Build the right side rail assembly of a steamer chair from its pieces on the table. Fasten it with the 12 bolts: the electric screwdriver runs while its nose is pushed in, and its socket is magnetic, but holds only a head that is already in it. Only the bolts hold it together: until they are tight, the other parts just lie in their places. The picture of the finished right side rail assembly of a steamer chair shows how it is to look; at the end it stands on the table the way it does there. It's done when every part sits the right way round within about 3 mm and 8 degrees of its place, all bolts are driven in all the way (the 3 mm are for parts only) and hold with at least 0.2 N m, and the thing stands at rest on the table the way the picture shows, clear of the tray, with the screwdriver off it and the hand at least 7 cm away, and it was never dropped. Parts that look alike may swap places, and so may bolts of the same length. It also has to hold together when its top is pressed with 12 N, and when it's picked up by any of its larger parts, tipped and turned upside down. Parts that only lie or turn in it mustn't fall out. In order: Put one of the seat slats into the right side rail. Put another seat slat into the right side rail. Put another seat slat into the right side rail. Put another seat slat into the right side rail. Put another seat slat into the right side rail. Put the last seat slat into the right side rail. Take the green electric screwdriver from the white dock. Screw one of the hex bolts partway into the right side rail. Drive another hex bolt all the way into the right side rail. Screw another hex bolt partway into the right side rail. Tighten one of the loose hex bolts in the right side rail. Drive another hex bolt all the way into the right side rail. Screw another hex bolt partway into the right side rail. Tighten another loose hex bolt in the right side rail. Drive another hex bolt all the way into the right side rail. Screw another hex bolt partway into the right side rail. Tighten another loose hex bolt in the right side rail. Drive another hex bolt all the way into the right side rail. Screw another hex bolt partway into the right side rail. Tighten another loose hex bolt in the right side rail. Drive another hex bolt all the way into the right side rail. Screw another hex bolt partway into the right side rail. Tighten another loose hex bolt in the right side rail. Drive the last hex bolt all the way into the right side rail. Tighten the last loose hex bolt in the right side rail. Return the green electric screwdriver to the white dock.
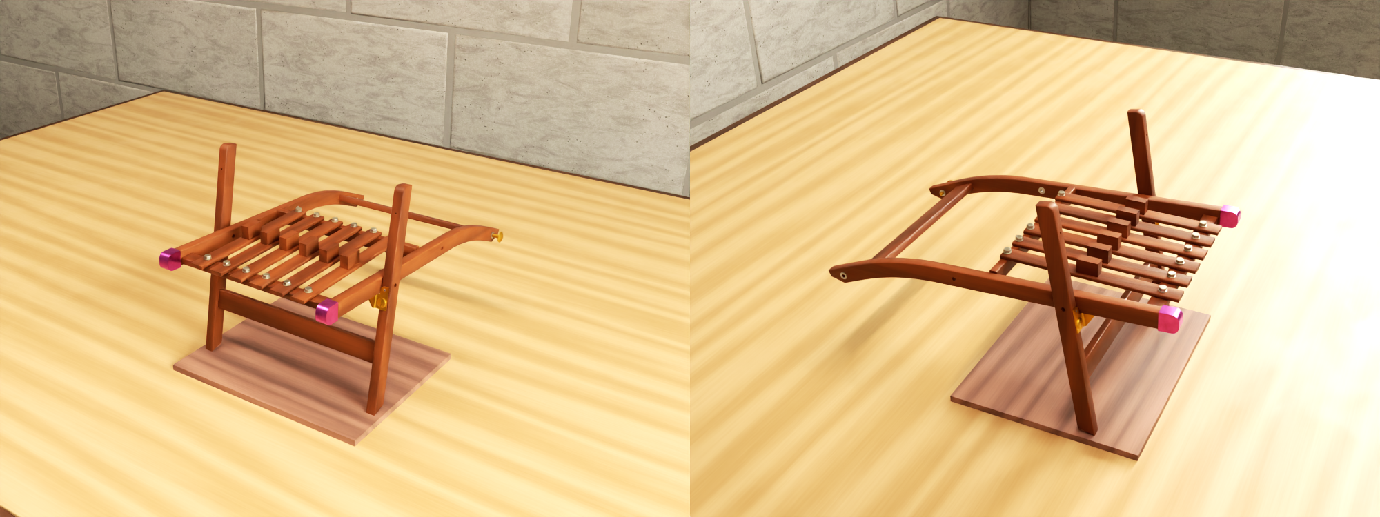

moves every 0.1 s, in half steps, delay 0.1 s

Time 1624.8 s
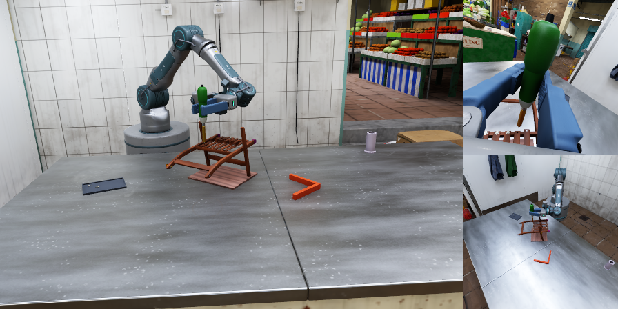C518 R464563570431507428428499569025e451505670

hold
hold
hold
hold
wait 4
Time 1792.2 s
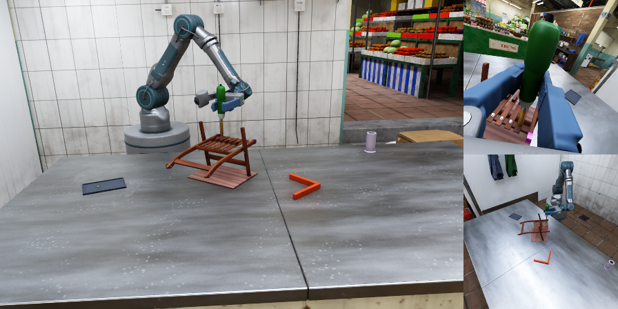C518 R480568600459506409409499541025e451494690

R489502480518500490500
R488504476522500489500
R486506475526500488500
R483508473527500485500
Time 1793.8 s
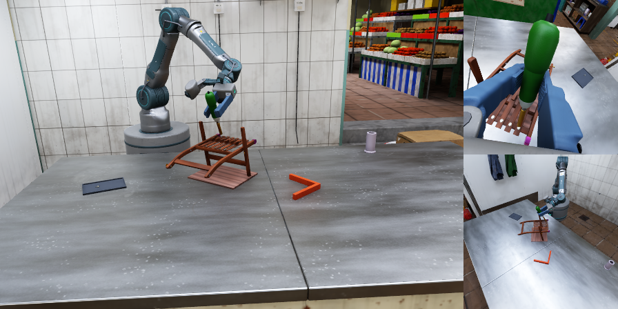C518 R474571586465552422409500541025e435487688

R492482492
hold
hold
hold
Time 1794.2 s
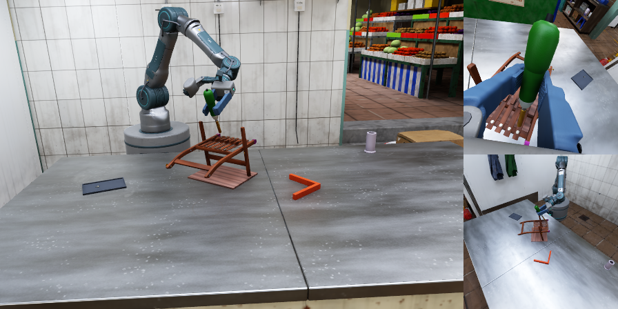C518 R474569584465552422409500541025e434486688

hold
hold
hold
hold
R499496502
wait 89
R501492506499502502500
R506486509494506508500
R514480515486510511500
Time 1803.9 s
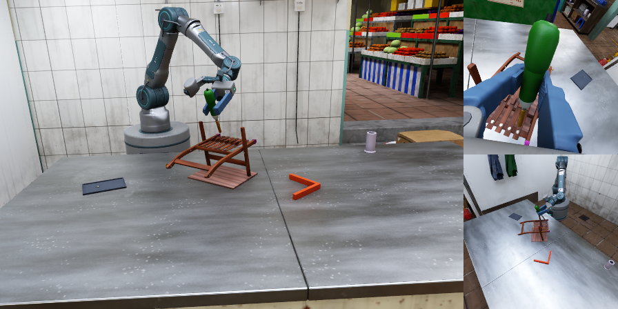C518 R474568585463550422409499542025e436487688

R520474522477514518500
R523470527472514519500
R524472531470514519500
R520474532469512516500
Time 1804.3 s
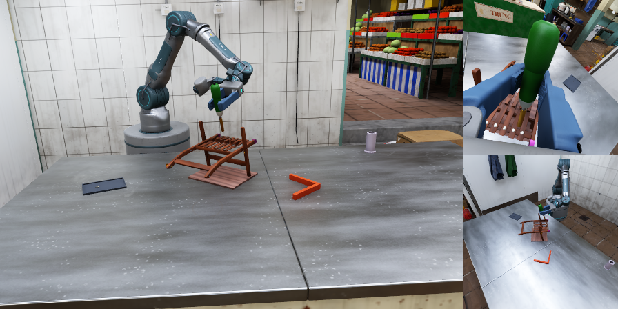C518 R479564590450531419414496551025e445492687

R518480531468508514500
R513486528472506511500
R510492524478504509500
R506498517485504506500
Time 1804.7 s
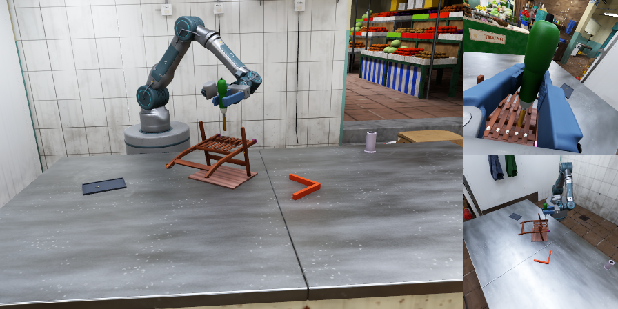C518 R482561595445512418417499556025e451496687

R502508510493502504500
R499510504
hold
hold
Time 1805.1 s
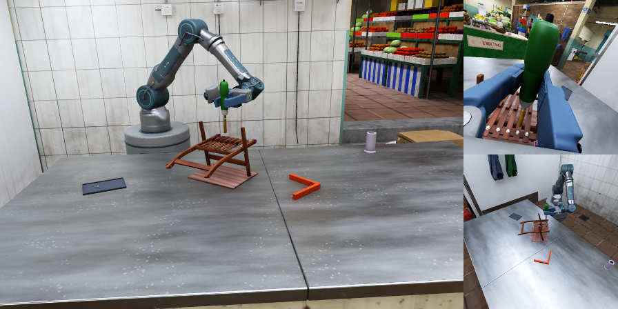C518 R483563596444507418418500557025e455499687

hold
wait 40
R499498502
R501502506
R502506508
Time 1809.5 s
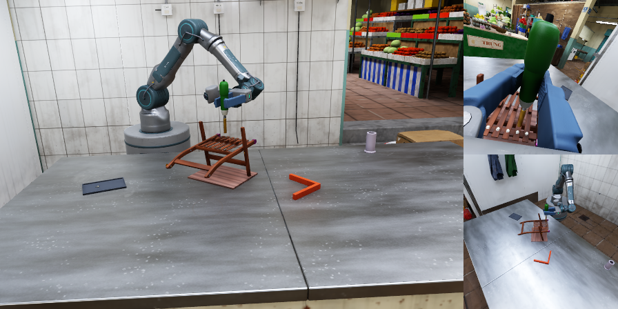C518 R483564596444507418418499557025e456499687

R502508508
R501508506
R501506506
R499504504
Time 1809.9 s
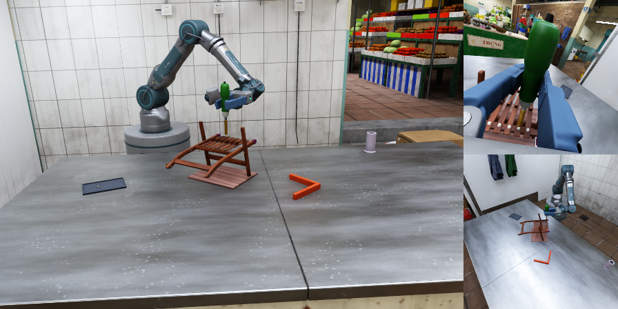C518 R484566597444507418417499556025e457500687

hold
hold
R499496502
hold
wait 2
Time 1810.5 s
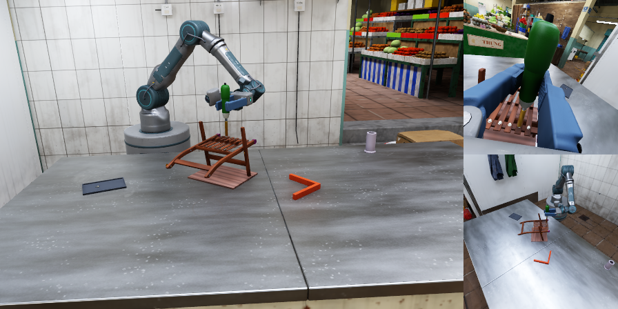C518 R484567598444507418417499557025e457500687

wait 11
R497498503
R497500503
R497502503
hold
R498500500
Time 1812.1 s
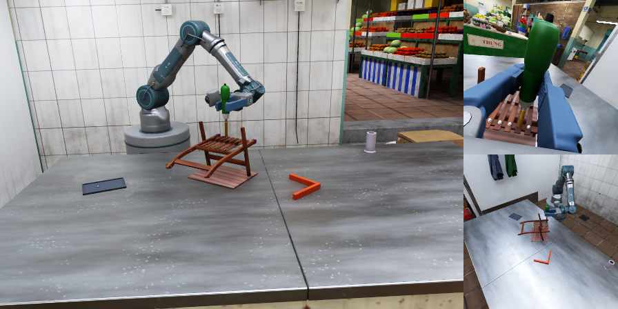C518 R484567598444507418417500557025e457501687

hold
R499500502
hold
R499500502
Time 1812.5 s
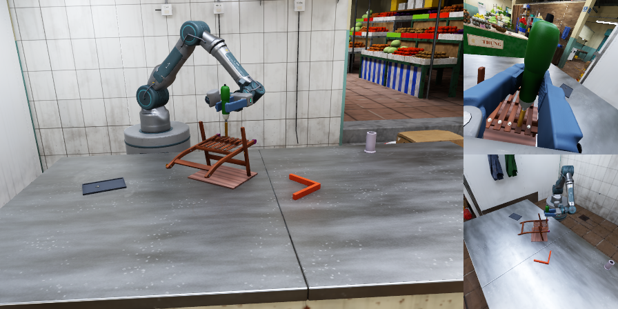C518 R484568598444507418418500557025e458501686

hold
R499502502
hold
R499502502
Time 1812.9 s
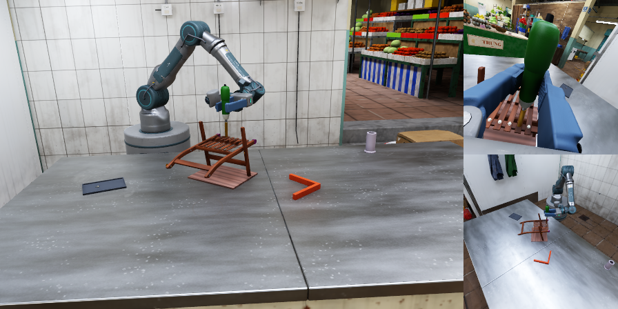C518 R484568598444507418418500557025e458501686

hold
R498500500
R498502500
hold
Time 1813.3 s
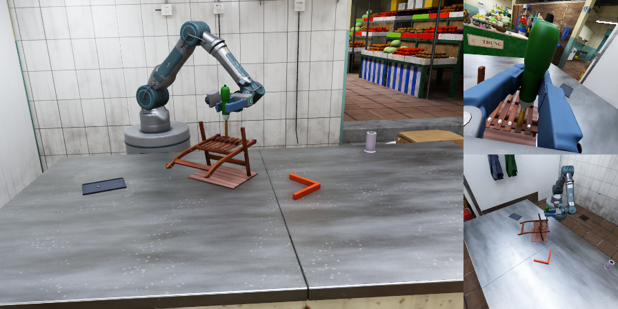C518 R484568598444507418417499557025e458501686

hold
hold
hold
hold
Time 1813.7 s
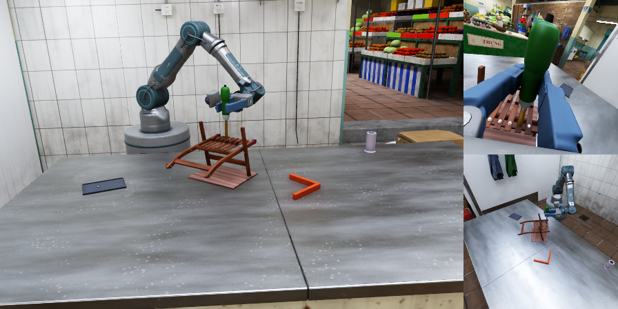C518 R484568598444507418417499556025e458501686

R499502502
hold
hold
hold
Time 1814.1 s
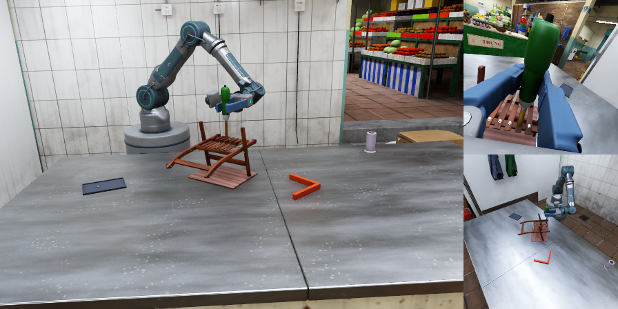C518 R484568598444507418417500557025e458501686

hold
hold
R499502502
hold
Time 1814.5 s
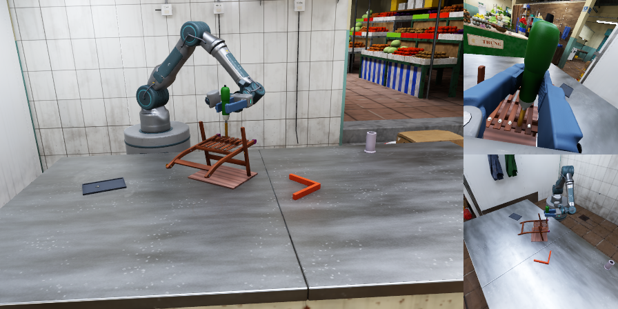C518 R484568598444507418418500557025e458501686

hold
hold
hold
R498502500
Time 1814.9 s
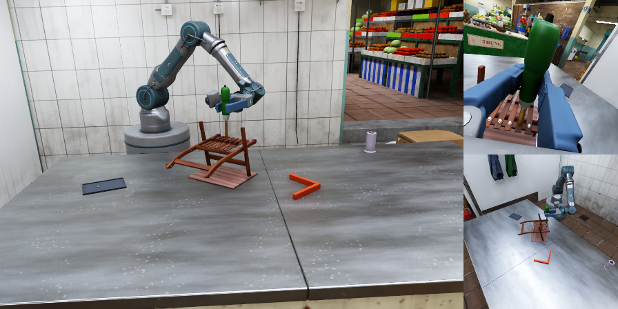C518 R484569598444507418417500556025e458502686

hold
hold
R499502502
hold
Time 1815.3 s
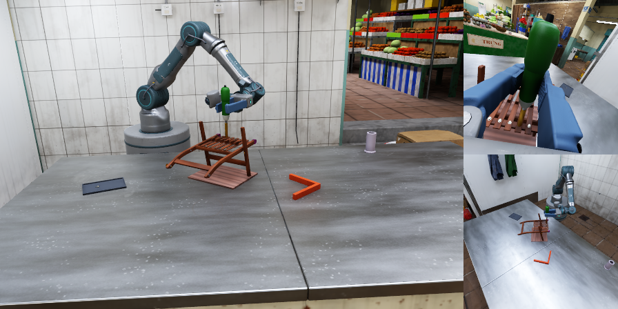C518 R484569598444507418417499556025e458502686

R499504502
hold
hold
hold
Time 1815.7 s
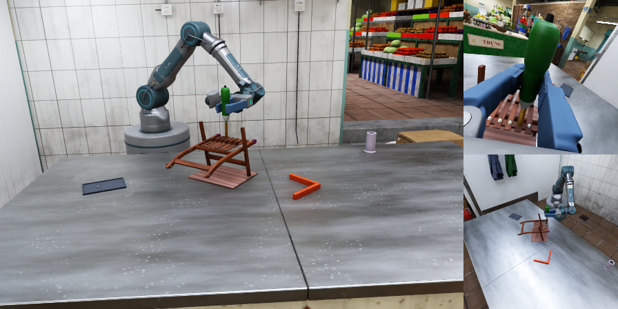C518 R484569598444507417417500556025e458501686

hold
hold
hold
hold
R498504500
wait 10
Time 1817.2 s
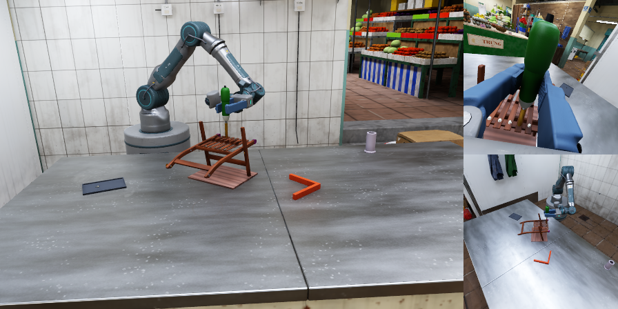C518 R484569598444507418417500556025e458502686

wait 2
R499502502
R499498502
R499496502
R498494500
R496496499501500498500
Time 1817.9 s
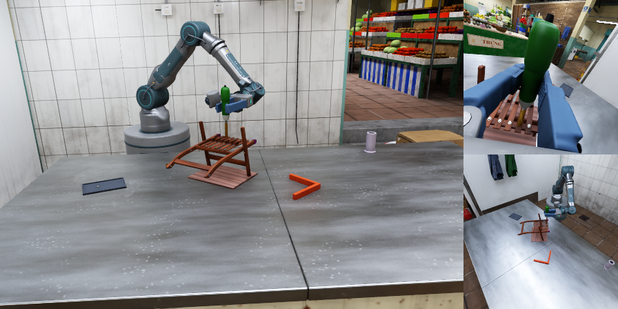C518 R484568598444507418417499556025e458501686

R490500492508500492500
R487504487514500489500
R483506481519500485500
R482508477521500485500
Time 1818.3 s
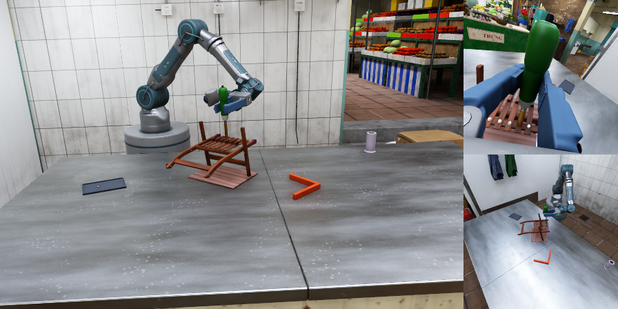C518 R482569595445519419417500556025e454498686

R480510476525500482500
R480512476525500482500
R480514476525500482500
R482514477523500482500
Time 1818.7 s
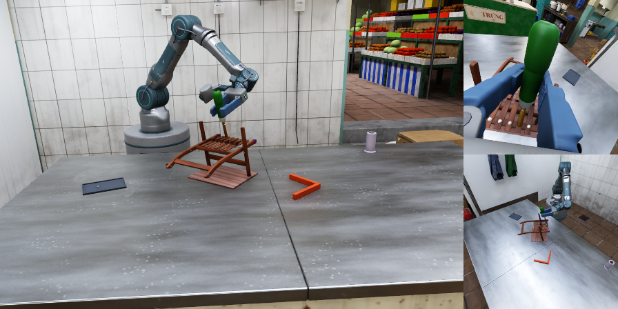C518 R479572590448540424417500556025e447494685

R483512481519500485500
R489508486514500489500
R492502494
R495496497
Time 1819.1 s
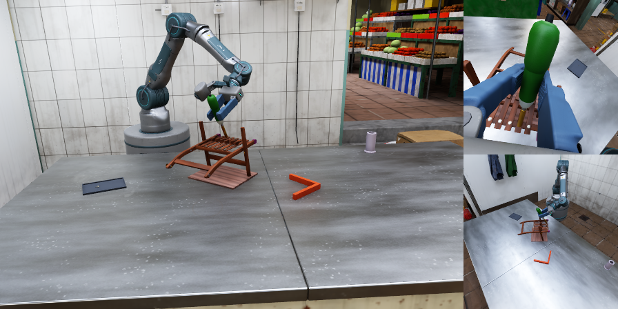C518 R476575587452553430417500556025e443492684

R496492499500502500500
R495486497
R493480496
R490478494
